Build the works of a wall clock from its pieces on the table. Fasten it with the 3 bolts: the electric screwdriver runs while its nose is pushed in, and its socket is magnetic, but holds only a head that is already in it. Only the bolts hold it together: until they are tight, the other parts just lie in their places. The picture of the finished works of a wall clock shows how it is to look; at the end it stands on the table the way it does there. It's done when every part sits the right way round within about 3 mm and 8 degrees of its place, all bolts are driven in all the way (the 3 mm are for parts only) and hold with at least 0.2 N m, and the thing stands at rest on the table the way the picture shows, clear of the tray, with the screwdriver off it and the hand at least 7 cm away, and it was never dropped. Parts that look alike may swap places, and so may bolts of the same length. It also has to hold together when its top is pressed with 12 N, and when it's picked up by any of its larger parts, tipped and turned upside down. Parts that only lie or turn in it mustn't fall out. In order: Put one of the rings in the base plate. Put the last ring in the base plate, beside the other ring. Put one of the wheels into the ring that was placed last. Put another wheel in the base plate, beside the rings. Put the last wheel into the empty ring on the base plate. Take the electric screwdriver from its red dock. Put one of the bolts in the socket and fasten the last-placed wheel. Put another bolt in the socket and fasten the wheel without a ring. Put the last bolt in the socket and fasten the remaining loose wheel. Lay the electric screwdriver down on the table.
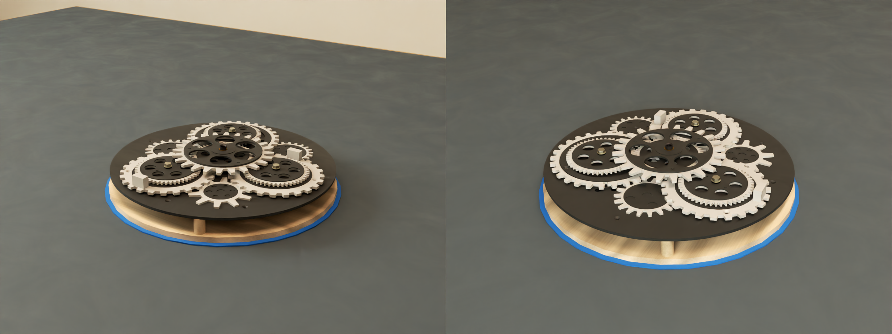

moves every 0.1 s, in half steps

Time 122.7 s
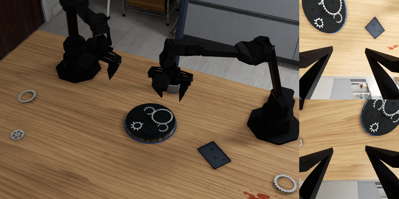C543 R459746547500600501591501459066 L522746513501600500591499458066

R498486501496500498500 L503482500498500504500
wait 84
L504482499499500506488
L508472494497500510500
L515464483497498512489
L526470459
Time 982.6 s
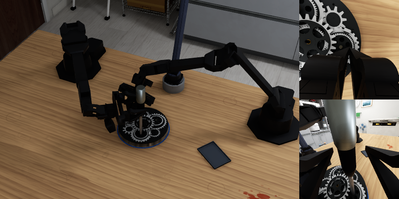C543 R497761523599504516516490402066 L483802546471594480411482542000

hold
hold
hold
hold
hold
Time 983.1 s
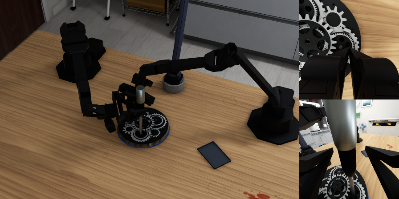C543 R497761523599504516516490402066 L483802546471594480411482542000

hold
hold
hold
hold
hold
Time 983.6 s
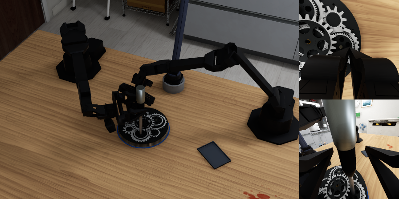C543 R497761523599504516516490402066 L483802546471594480411482542000

hold
hold
hold
hold
hold
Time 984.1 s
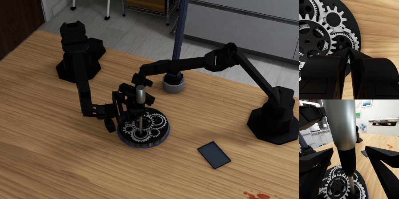C543 R497761523599504516516490402066 L483802546471594480411482542000

hold
hold
hold
hold
hold
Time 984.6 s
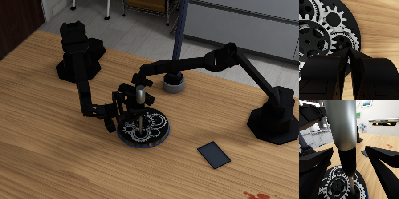C543 R497761523599504516516490402066 L483802546471594480411482542000

hold
hold
hold
hold
hold
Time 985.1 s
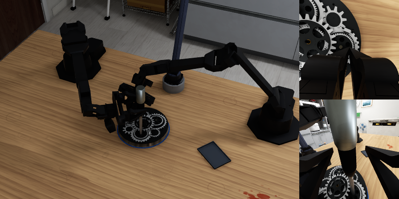C543 R497761523599504516516490402066 L483802546471594480411482542000

hold
hold
hold
hold
hold
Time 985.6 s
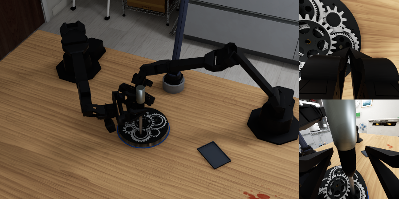C543 R497761523599504516516490402066 L483802546471594480411482542000

hold
hold
hold
hold
hold
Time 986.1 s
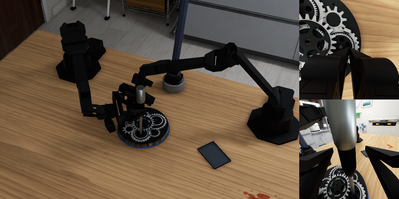C543 R497761523599504516516490402066 L483802546471594480411482542000

hold
hold
hold
hold
hold
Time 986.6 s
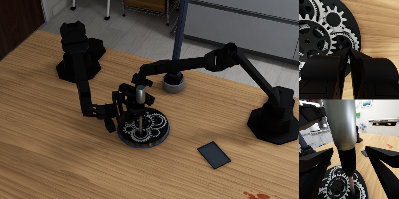C543 R497761523599504516516490402066 L483802546471594480411482542000

hold
hold
hold
hold
hold
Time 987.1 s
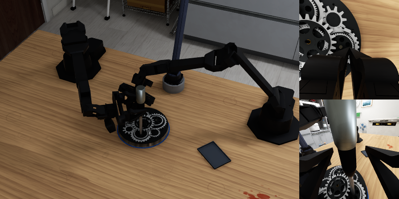C543 R497761523599504516516490402066 L483802546471594480411482542000

hold
hold
hold
hold
hold
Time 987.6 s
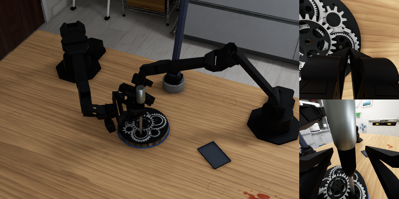C543 R497761523599504516516490402066 L483802546471594480411482542000

hold
hold
hold
hold
hold
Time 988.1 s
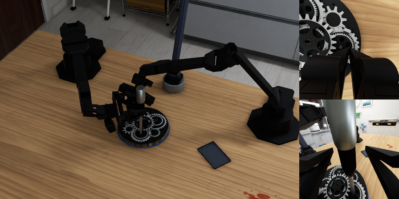C543 R497761523599504516516490402066 L483802546471594480411482542000

hold
hold
hold
hold
hold
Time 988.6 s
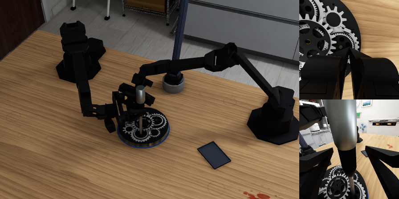C543 R497761523599504516516490402066 L483802546471594480411482542000

hold
hold
hold
hold
hold
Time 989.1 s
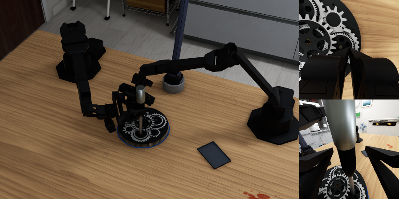C543 R497761523599504516516490402066 L483802546471594480411482542000

hold
hold
hold
hold
hold
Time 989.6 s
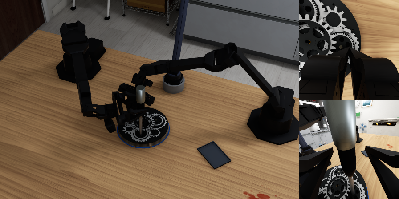C543 R497761523599504516516490402066 L483802546471594480411482542000

hold
hold
hold
hold
hold
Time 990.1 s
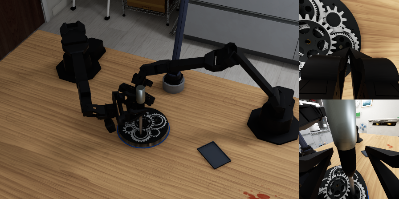C543 R497761523599504516516490402066 L483802546471594480411482542000

hold
hold
hold
hold
hold
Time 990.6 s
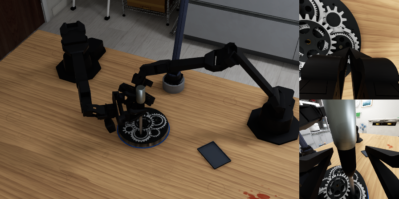C543 R497761523599504516516490402066 L483802546471594480411482542000

hold
hold
hold
hold
hold
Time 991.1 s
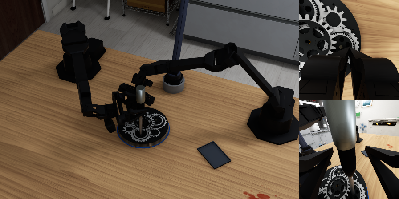C543 R497761523599504516516490402066 L483802546471594480411482542000

hold
hold
hold
hold
hold
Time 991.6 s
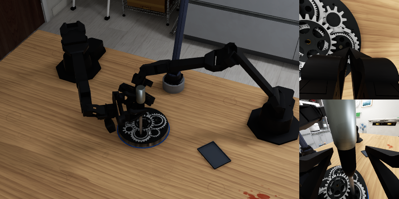C543 R497761523599504516516490402066 L483802546471594480411482542000

hold
hold
hold
hold
hold
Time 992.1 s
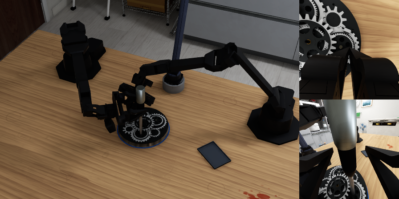C543 R497761523599504516516490402066 L483802546471594480411482542000

hold
hold
hold
hold
hold
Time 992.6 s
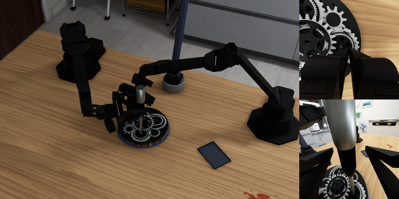C543 R497761523599504516516490402066 L483802546471594480411482542000

hold
hold
hold
hold
hold
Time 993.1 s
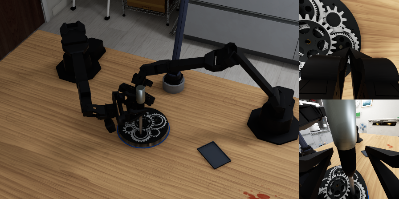C543 R497761523599504516516490402066 L483802546471594480411482542000

hold
hold
hold
hold
hold
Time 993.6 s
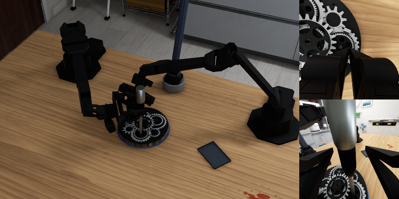C543 R497761523599504516516490402066 L483802546471594480411482542000

hold
hold
hold
hold
hold
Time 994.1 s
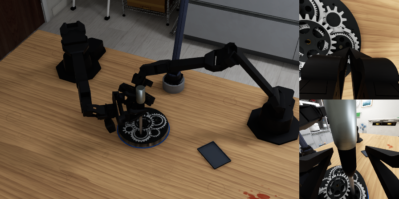C543 R497761523599504516516490402066 L483802546471594480411482542000

hold
hold
hold
hold
hold
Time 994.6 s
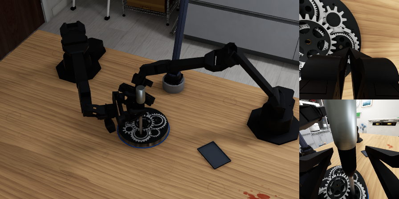C543 R497761523599504516516490402066 L483802546471594480411482542000

hold
hold
hold
hold
hold
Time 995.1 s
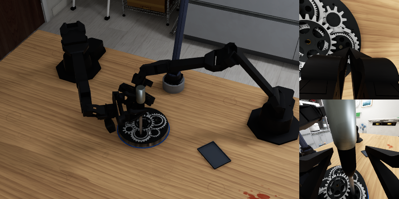C543 R497761523599504516516490402066 L483802546471594480411482542000

hold
hold
hold
hold
hold
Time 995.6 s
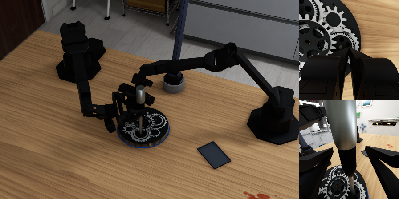C543 R497761523599504516516490402066 L483802546471594480411482542000

hold
hold
hold
hold
hold
